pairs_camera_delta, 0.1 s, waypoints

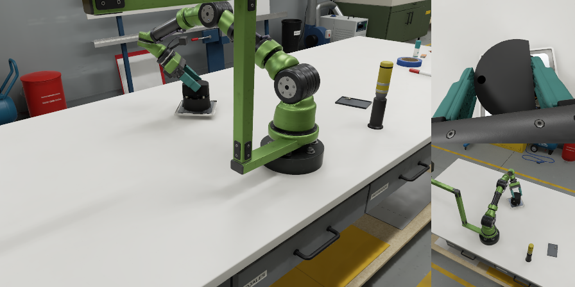R -68 -212 1344, 73 61 31, -1 46 -89, 67. Camera 1269, -2 -90 -44

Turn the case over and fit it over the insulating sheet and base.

position x=+0 y=+3 z=+1 rotation rx=-0.6 ry=-0.5 rz=-0.3 grip=-10
